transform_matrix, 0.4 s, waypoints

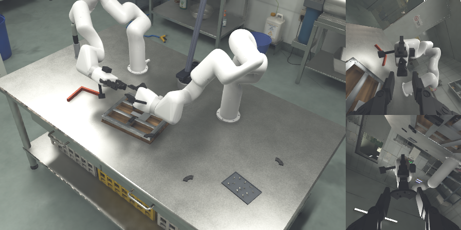R 440 -90 959, 0 100 0, -88 0 -48, 53. L 438 -5 963, 0 -100 0, -50 0 87, 37. Camera 1370 961 1989, -60 -46 -66, -63 78 3
right matrix: 0.483 -0.876 -0.004 0.440 0.003 -0.002 1.000 -0.090 -0.876 -0.483 0.002 0.959; gripper: 0.053
left matrix: 0.867 -0.499 -0.005 0.438 -0.004 0.003 -1.000 -0.005 0.499 0.867 0.000 0.963; gripper: 0.037

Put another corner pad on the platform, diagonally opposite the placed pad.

right matrix: 0.483 -0.876 -0.004 0.440 0.003 -0.003 1.000 -0.090 -0.876 -0.483 0.001 0.959; gripper: 0.044
left matrix: 0.876 -0.481 -0.026 0.439 -0.012 0.031 -0.999 -0.048 0.482 0.876 0.022 0.962
